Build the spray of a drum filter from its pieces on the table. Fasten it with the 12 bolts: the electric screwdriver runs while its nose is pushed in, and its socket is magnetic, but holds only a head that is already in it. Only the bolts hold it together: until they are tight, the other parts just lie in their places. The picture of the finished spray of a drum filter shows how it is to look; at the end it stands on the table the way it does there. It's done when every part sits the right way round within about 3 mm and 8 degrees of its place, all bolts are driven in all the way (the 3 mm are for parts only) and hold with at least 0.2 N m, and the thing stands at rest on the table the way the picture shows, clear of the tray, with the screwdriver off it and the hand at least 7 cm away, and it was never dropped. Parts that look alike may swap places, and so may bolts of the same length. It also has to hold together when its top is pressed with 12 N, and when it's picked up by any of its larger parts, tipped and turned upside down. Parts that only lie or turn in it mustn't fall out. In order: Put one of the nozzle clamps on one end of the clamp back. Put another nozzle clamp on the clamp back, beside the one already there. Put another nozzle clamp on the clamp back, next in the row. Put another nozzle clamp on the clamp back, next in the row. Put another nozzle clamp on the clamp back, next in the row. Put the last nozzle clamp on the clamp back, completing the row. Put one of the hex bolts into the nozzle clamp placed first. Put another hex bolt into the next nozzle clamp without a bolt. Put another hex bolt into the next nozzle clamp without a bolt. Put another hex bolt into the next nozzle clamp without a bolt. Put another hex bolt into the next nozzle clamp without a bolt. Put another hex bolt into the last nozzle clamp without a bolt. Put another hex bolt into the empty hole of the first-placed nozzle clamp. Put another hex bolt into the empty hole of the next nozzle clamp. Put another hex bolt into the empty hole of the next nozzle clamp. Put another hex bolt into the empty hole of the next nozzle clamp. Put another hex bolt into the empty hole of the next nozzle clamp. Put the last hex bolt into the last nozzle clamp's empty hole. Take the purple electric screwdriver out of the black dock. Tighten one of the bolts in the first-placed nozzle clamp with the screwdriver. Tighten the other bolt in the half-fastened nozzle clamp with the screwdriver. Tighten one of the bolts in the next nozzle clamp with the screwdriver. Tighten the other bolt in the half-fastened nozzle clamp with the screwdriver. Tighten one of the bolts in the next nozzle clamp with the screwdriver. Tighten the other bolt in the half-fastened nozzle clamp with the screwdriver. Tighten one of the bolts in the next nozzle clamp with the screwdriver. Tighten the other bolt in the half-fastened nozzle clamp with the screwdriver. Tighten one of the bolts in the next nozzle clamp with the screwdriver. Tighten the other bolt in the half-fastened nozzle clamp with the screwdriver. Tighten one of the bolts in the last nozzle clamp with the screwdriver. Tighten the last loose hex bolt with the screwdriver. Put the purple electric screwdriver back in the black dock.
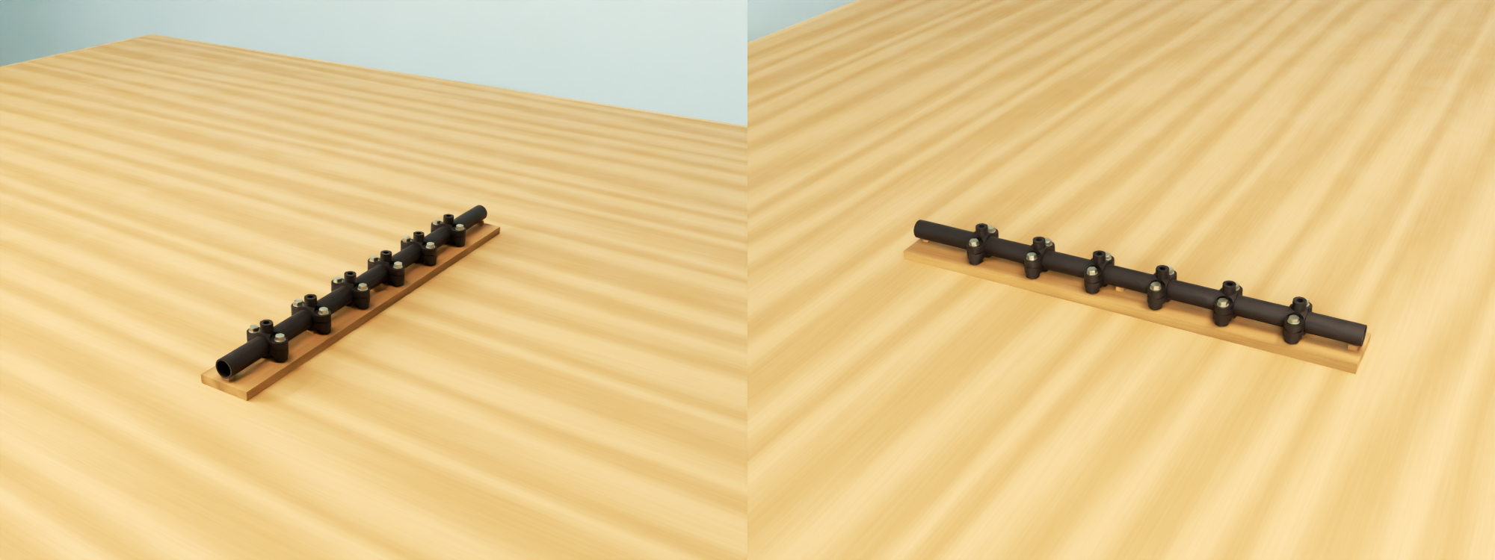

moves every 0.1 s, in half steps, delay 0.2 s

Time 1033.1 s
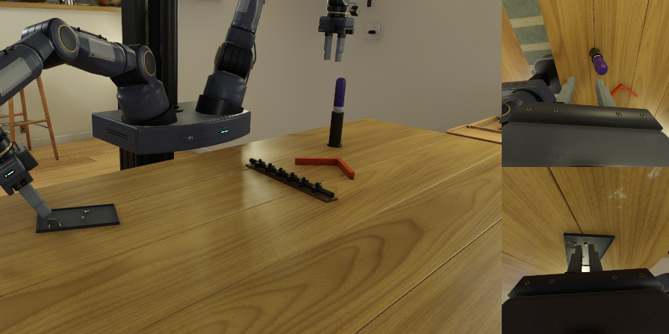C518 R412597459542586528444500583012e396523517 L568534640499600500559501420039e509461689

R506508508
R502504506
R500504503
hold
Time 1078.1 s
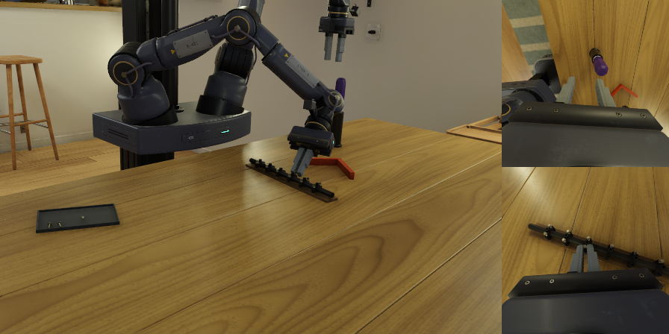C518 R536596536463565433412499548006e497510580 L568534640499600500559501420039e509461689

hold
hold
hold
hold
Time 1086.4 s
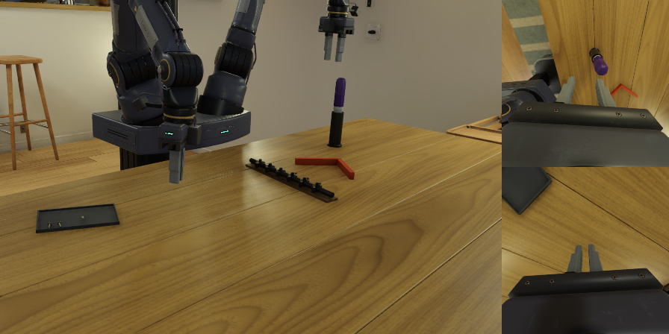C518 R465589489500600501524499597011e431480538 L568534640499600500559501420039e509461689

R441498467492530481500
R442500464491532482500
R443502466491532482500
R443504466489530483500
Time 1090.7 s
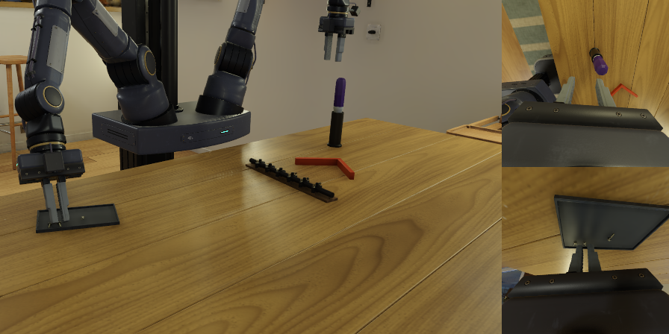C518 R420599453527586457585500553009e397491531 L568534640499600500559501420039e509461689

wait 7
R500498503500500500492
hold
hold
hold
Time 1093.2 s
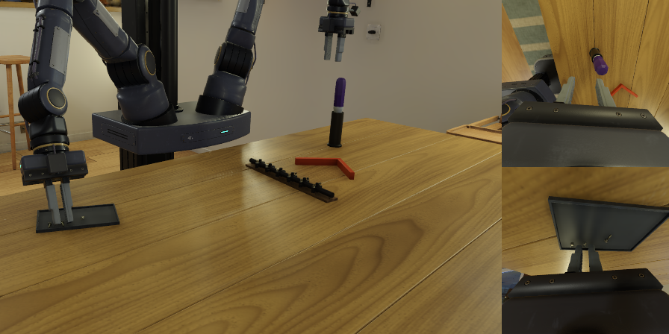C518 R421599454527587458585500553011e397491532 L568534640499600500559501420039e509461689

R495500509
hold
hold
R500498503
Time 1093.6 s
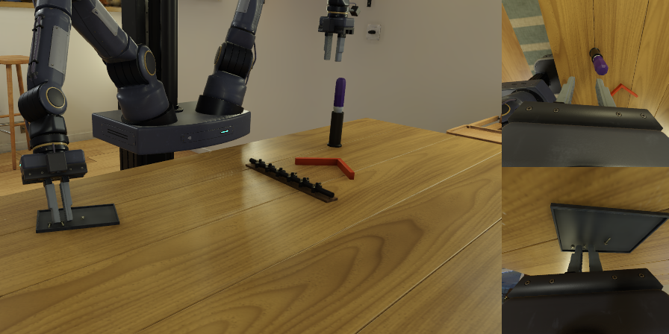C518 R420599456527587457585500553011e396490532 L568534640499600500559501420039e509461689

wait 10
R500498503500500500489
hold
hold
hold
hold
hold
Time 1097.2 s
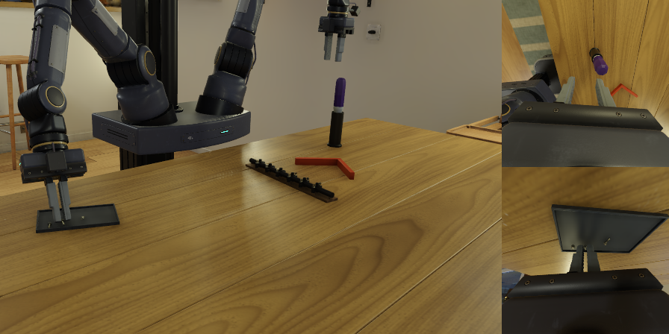C518 R420598456527587458585500553006e396489533 L568534640499600500559501420039e509461689

R535462529505492503500
R553460542511484507500
R562468550516478510500
R565482554518474514500
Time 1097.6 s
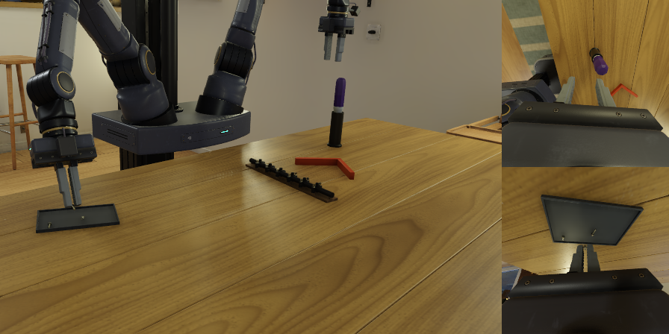C518 R428590462527589463581500558006e402482538 L568534640499600500560501420039e509461689

R563490552518472516500
R559492550516472518500
R561494552516470518500
R562494550518470519500
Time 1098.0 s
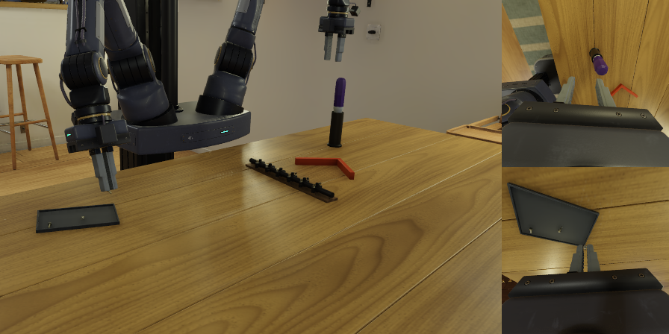C518 R442587473522596480567500574006e413478540 L568534640499600500559501420039e509461689

R561496549515472519500
R564496549513472520500
R559498550512472521500
R557498550512472521500
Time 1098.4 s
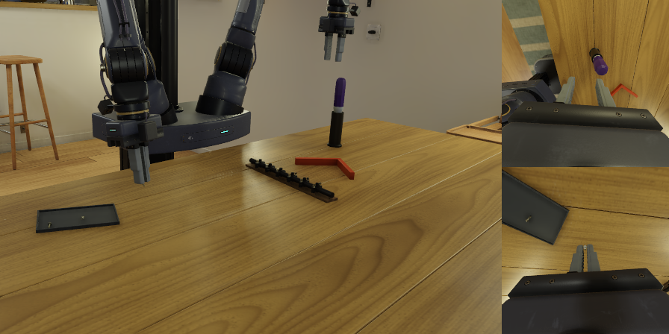C518 R456587484510599495549500587006e423477540 L568534640499600500559501420039e509461689

R559498550510470523500e564504504
R561498552507470522500
R562500553507472522500
R562500553506472523500
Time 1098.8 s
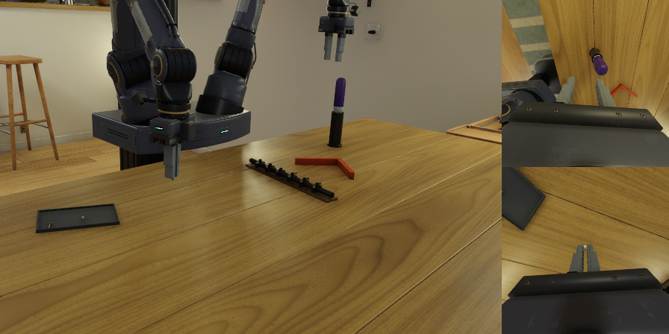C518 R469587495493600502529500596006e436478541 L568534640499600500559500420039e509460689

R559498553506472523500
R559498556503470523500
R559500553501470524500
R559500550501472524500
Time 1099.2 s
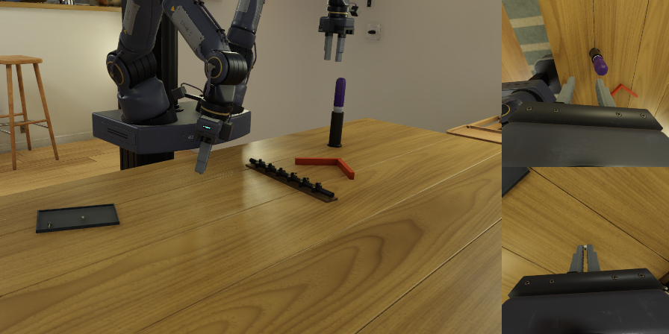C518 R482587506474597503507499600006e450481544 L568534640499600500559501420039e509460689

R558498548500472523500
R557498547497472522500
R558498548496472524500
R561498549496472524500
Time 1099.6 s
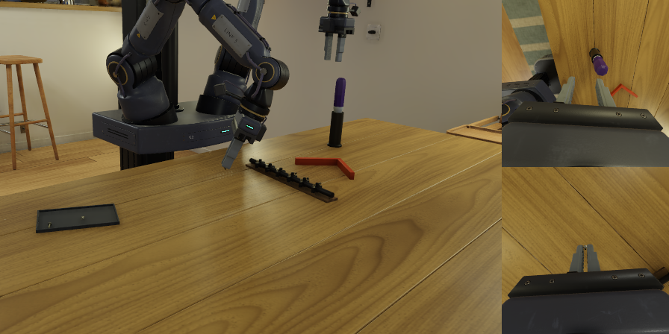C518 R496587517457590494485499599006e466486550 L568534640499600500559501420039e509460689

R561500549494472522500
R558502548492472522500
R560502547492470522500
R561502549492470522500
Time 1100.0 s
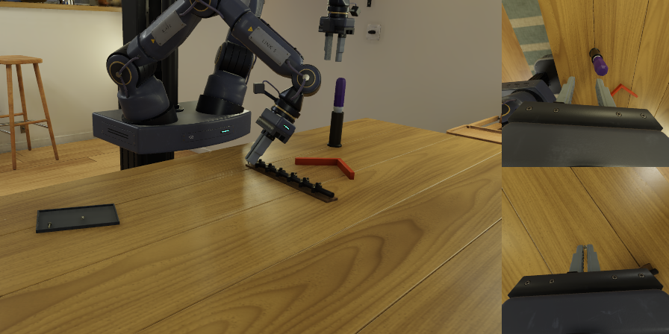C518 R510587528444580480465499593006e481495560 L568534640499600500559501420039e509460689

R561504549489472521500
R561508549489474519500
R561514549491480515500
R553518542493488508500
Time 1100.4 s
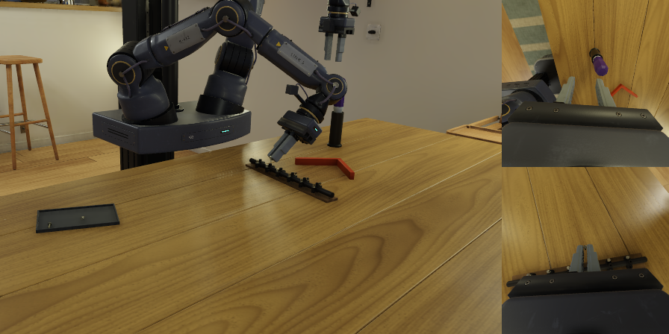C518 R524588539438568461445498584006e494507573 L568534640499600500559501420039e509460689

R535516531497494502500
R520510520
R509504508500498500500
R500502503
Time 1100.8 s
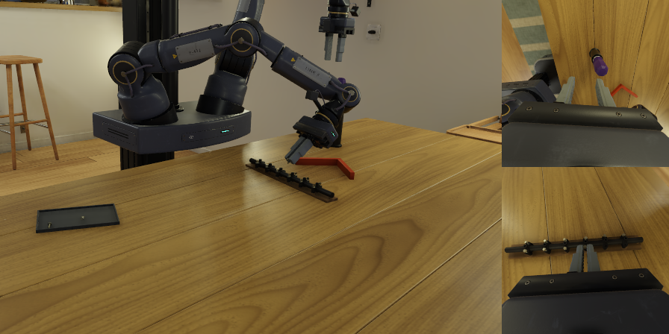C518 R533591547438565455441498580006e500518580 L568534640499600500559501420039e509460689

hold
R497498500
hold
hold
hold
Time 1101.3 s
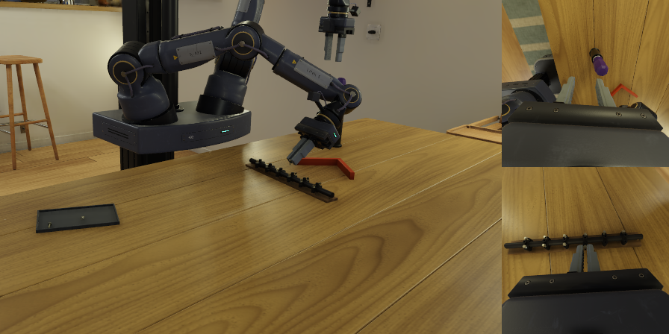C518 R533592547438564455440498580006e500519581 L568534640499600500559501420039e509460689

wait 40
R496500498
R493502498
R492502496
R491502495
R489502493
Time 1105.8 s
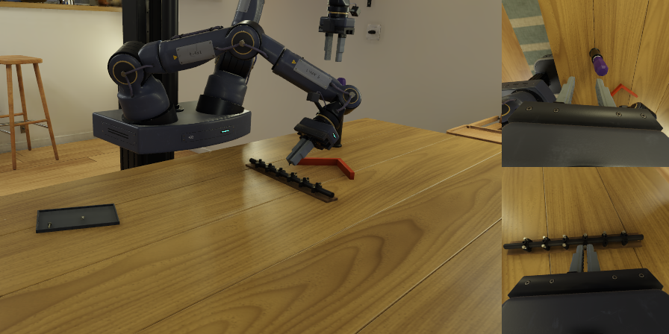C518 R533592546438564455440498580006e500518580 L568534640499600500559501420039e509460689

R488502494
R488502494
R488502494
R491502495
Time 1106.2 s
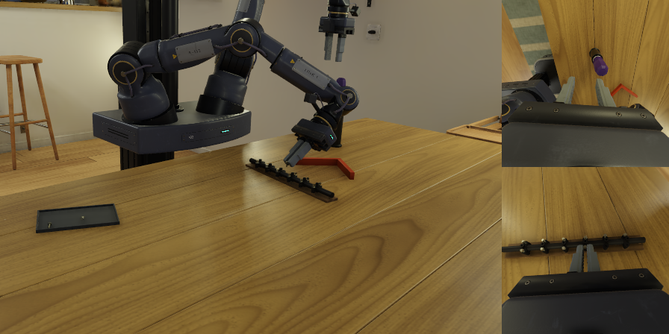C518 R531593545438564455440498580006e499516579 L568534640499600500559501420039e509460689

R492504496
R494506499
R497506500
R497506500
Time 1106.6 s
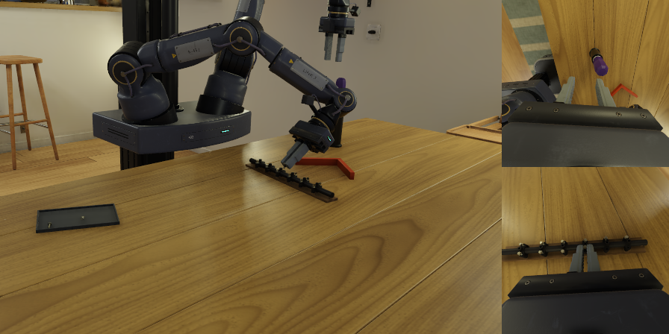C518 R529594544438564455440498580006e499516579 L568534640499600500559501420039e509460689

R497504500
R498502501
hold
R497500500
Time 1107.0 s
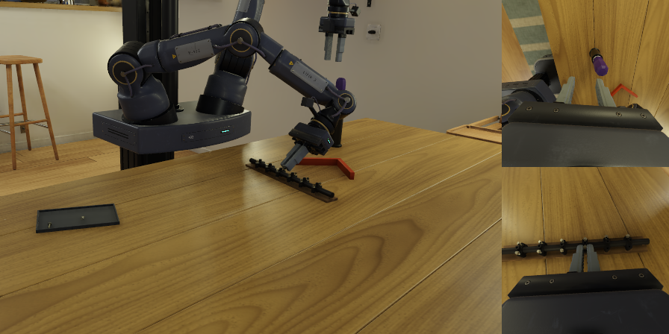C518 R530595544438564455440498580006e499517579 L568534640499600500559501420039e509460689

hold
hold
hold
hold
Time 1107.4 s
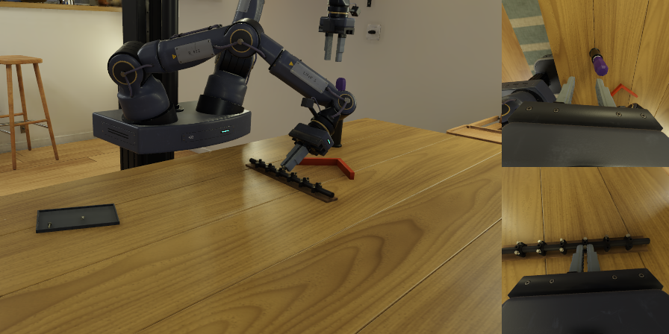C518 R530596544438564455440498580006e499517579 L568534640499600500559501420039e509460689

hold
hold
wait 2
R497502500
R497504500
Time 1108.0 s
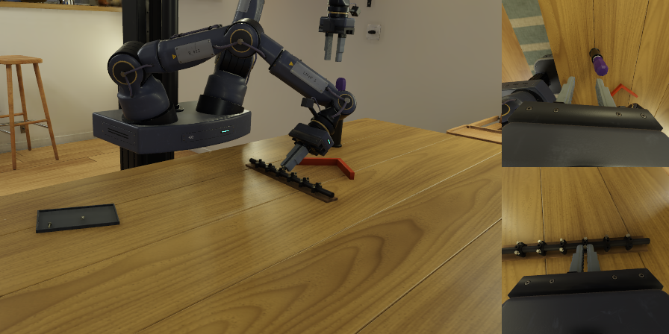C518 R530596544438564455440498580006e499517579 L568534640499600500559501420039e509460689

R498506501
R498504501
hold
hold
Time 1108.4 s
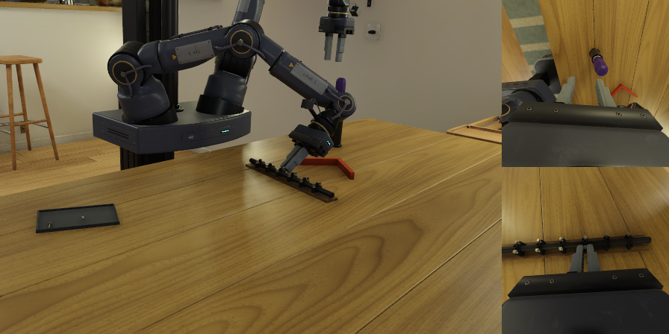C518 R530597544438564455440498580006e499518579 L568534640499600500559501420039e509460689

hold
hold
hold
hold
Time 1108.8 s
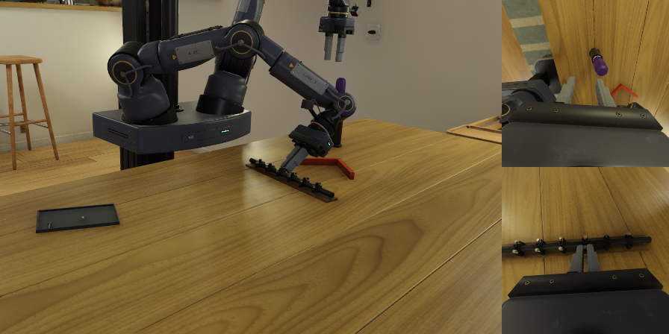C518 R530597544438564455440498580006e499518579 L568534640499600500559501420039e509460689

hold
hold
hold
hold
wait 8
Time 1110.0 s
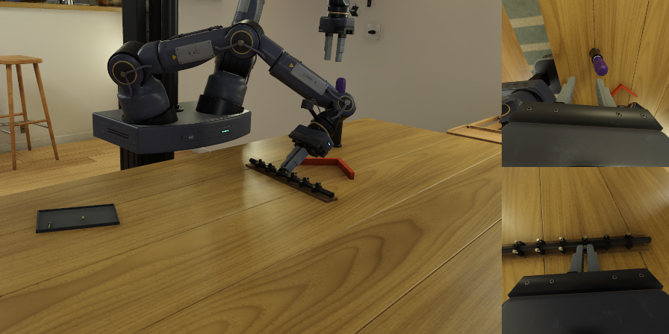C518 R530597544438564455440498580006e499518579 L568534640499600500559501420039e509460689

hold
hold
hold
hold
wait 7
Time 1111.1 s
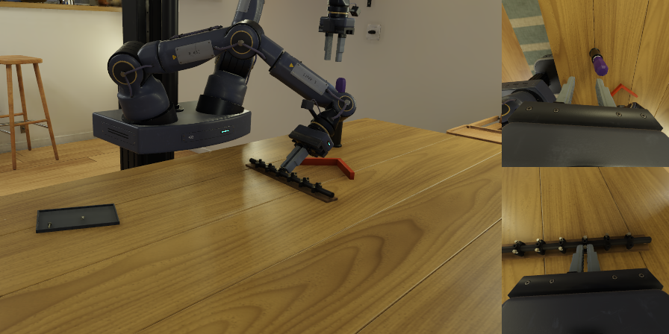C518 R530597544438564455440498580006e499518579 L568534640499600500559501420039e509460689

hold
hold
hold
hold
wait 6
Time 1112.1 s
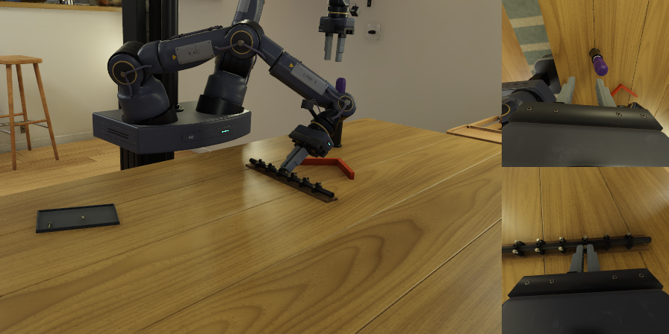C518 R530597544438564455440498580006e499518579 L568534640499600500559501420039e509460689

hold
hold
hold
hold
hold
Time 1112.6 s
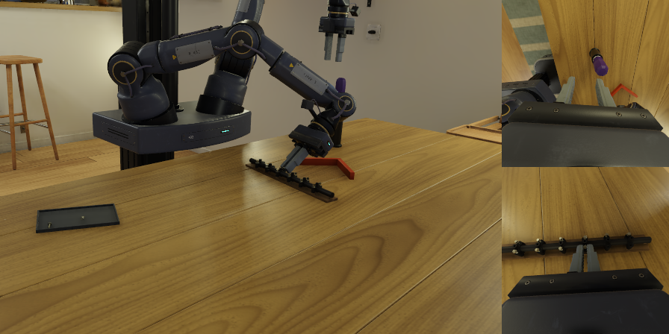C518 R530597544438564455440498580006e499518579 L568534640499600500559501420039e509460689

hold
hold
hold
hold
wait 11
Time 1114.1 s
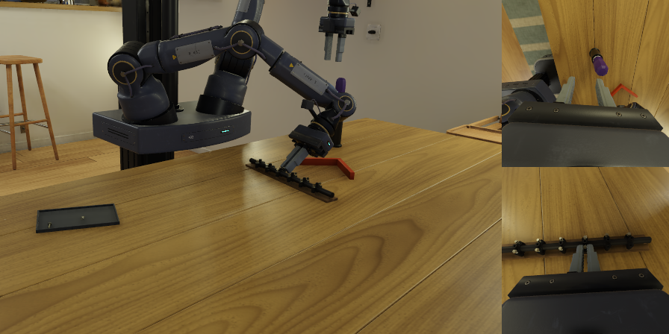C518 R530597544438564455440498580006e499518579 L568534640499600500559501420039e509460689

hold
hold
hold
hold
hold
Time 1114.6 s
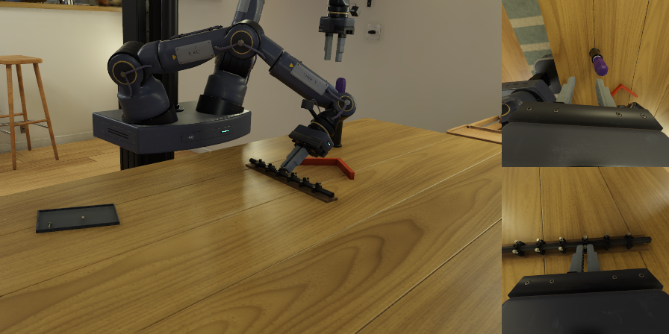C518 R530597544438564455440498580006e499518579 L568534640499600500559501420039e509460689

hold
hold
hold
hold
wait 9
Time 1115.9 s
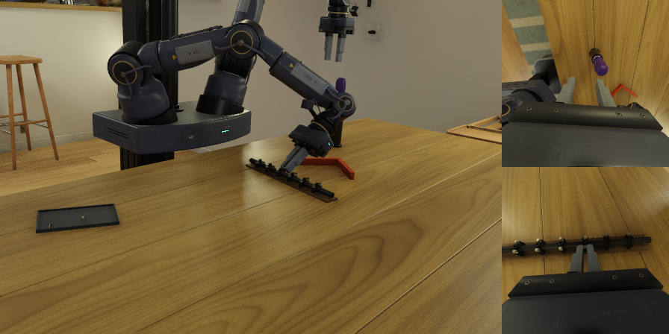C518 R530597544438564455440498580006e499518579 L568534640499600500559501420039e509460689

hold
hold
hold
hold
hold
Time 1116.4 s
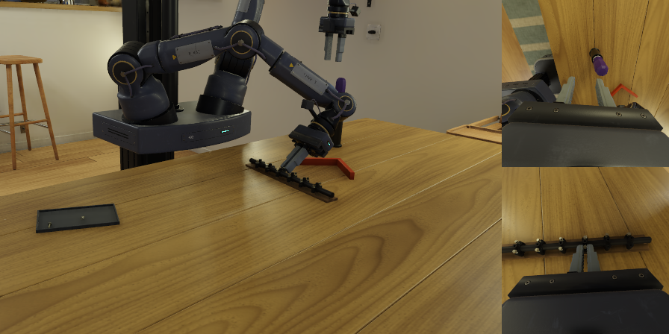C518 R530597544438564455440498580006e499518579 L568534640499600500559501420039e509460689

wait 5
R497500500500500500514
R497500500500500500505
hold
hold
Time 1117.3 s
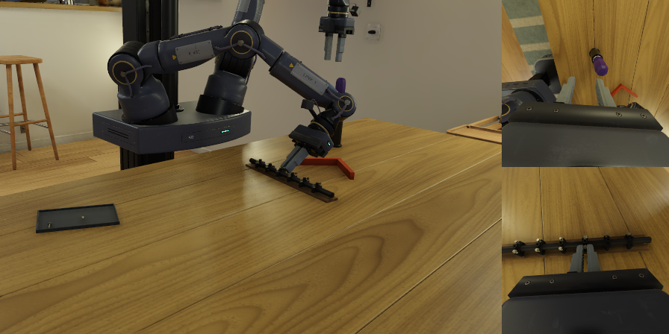C518 R530597544438564455440498580006e499518579 L568534640499600500559501420039e509460689

hold
hold
R498494501
R500488503
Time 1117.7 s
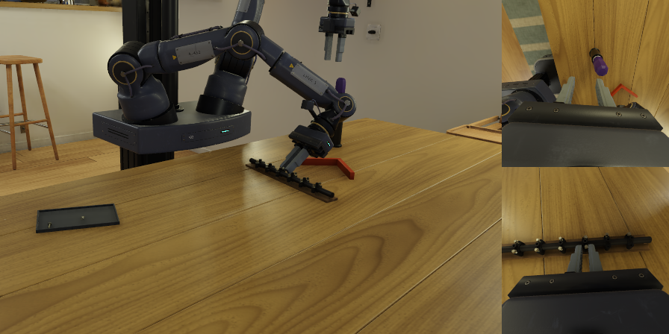C518 R530597544438564455440498580012e499518579 L568534640499600500559501420039e509460689

R501480504
R502476503
R495474497500502497500
R479476483500504497500
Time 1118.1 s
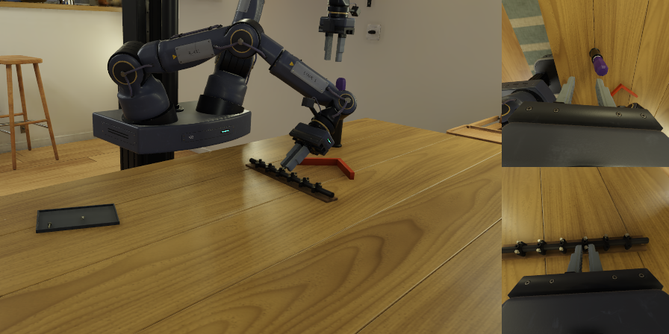C518 R530594545438564455440498580011e499516579 L568534640499600500559501420039e509460689

R460482468503510495500
R440488453507518489500
R432494449509526485500
R434496455509530483500
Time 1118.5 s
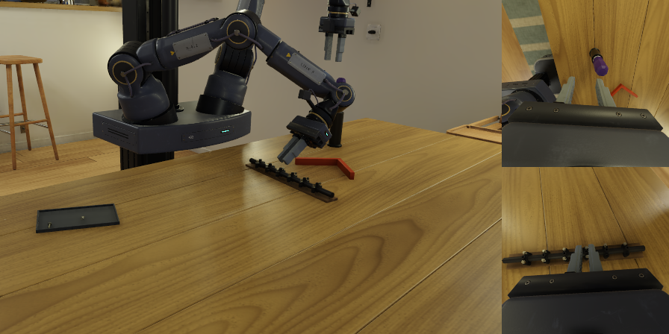C518 R524590540438567460444499583011e494507573 L568534640499600500559501420039e509460689

R442496459510530480500
R442496459507530479500
R445498459507530479500
R446498461507532479500
